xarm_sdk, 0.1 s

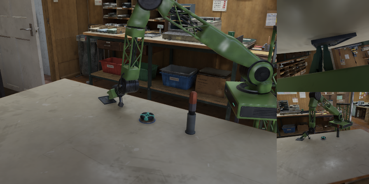R 883 -28 9, 60 -55 -58, 67 74 0, 6. Base. Camera 509 1395 599, 13 -93 -35, -99 -14 0
arm.set_servo_cartesian([882.7, -28.2, 9.3, -179.6, 54.9, 138.0])
arm.set_gripper_position(50)
base.move(0.0, 0.0, 0.0)

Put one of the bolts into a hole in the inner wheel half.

arm.set_servo_cartesian([882.4, -29.2, 19.4, -179.1, 53.9, 138.5])
arm.set_gripper_position(0)
